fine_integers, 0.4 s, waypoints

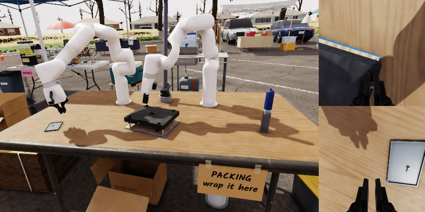R 480 -558 106, -4 18 -98, 37 -91 -18, 11. L 304 -77 117, -1 -21 -98, -100 0 1, 6. Camera 1441 247 524, -91 -19 -36, -19 98 -5
48045,-55750,10581,-29005,-5632,15,1072,30365,-7716,11686,21085,-21020,2087,569

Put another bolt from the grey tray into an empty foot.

49258,-62342,6096,-31253,-3124,575,1071,30365,-7727,11694,21080,-21015,2087,26
